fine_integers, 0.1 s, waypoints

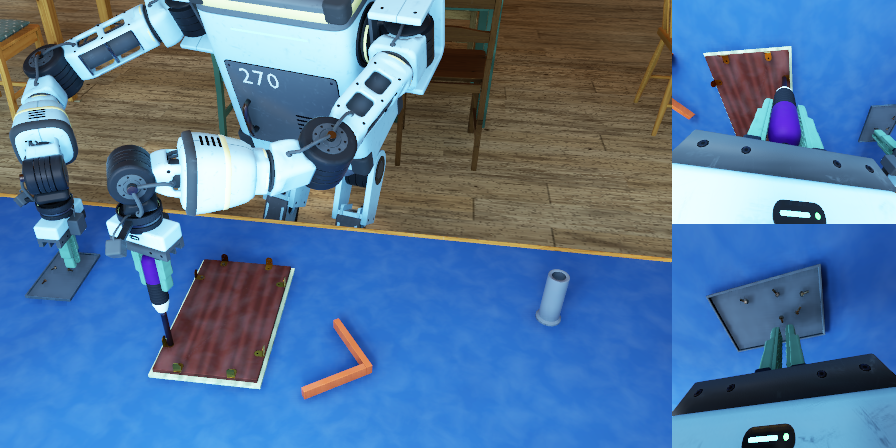R 484 -308 36, 0 0 -100, -96 -30 0, 7. L 582 11 172, -2 1 -100, 0 -100 -1, 32. Base. Camera 1200 628 878, -74 -34 -59, -42 91 0
48371,-30844,3563,-25280,18634,-83,723,58162,1088,17167,-31341,43,263,3191,0,0,0

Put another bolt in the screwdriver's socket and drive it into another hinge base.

48428,-30834,3630,-25283,18636,-74,862,58159,1145,16816,-31347,-63,301,6,10,31,5
